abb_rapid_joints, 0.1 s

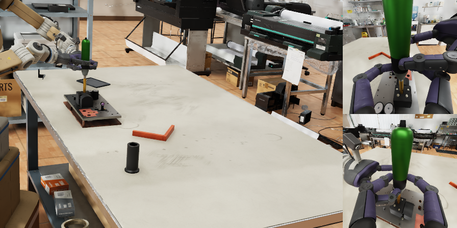R joints 33 34 -44 114 -21 -28 144, 499 -57 978, 68 69 -25, 71 -71 -1, 28, tips 0 -22 146, 0 22 146. L joints 52 23 -73 89 -6 -6 145, 509 -61 948, 49 -85 -18, -87 -50 0, 27, tips 0 23 130, 0 -20 130. Torso joints 478. Base. Camera 833 -2004 1457, 2 94 -33, 100 1 8
T_ROB_R: MoveAbsJ [33.4,33.7,-44.3,114.4,-21.5,-28.4,143.9], vmax, fine, tool0;
T_ROB_R: g_MoveTo 28.0;
T_ROB_R: Set_thumb [0.0,-22.4,145.9];
T_ROB_R: Set_index [0.0,22.2,146.1];
T_ROB_L: MoveAbsJ [52.1,22.6,-73.1,89.2,-6.4,-6.4,144.7], vmax, fine, tool0;
T_ROB_L: g_MoveTo 27.0;
T_ROB_L: Set_thumb [0.0,23.5,129.6];
T_ROB_L: Set_index [0.0,-20.2,129.6];
Set_torso [477.5];
Set_base [0.0,0.0,0.0];

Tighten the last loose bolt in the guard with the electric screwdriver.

T_ROB_R: g_MoveTo 12.3;
T_ROB_R: Set_thumb [0.0,5.4,132.2];
T_ROB_R: Set_index [0.0,-17.9,124.9];
T_ROB_L: MoveAbsJ [52.1,22.7,-73.1,89.3,-6.4,-6.4,144.7], vmax, fine, tool0;
T_ROB_L: g_MoveTo 12.6;
T_ROB_L: Set_thumb [0.0,12.0,124.1];
T_ROB_L: Set_index [0.0,-3.1,121.6];
